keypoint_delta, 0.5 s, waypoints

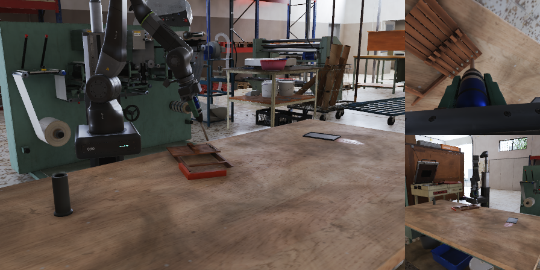R -24 253 1486, 32 94 11, 28 -20 94, 36. Base. Camera 420, 0 23 97, 100 1 0

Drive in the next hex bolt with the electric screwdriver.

R574471507437504487435524469 B500500500
